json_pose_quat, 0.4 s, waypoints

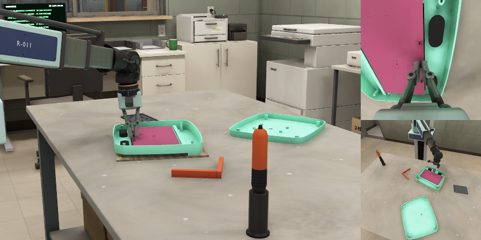R 579 354 45, 7 -2 -100, -95 29 -7, 5. Base. Camera 58 -1190 473, 39 89 -23, 91 -41 -1
{"arm": {"position": [0.579, 0.354, 0.045], "rotation": [0.024, -0.596, 0.802, -0.027], "gripper": 0.005}, "base": [0.000, 0.000, 0.000]}

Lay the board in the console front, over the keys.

{"arm": {"position": [0.578, 0.351, 0.046], "rotation": [0.025, -0.596, 0.802, -0.027], "gripper": 0.000}, "base": [0.000, 0.001, 0.000]}
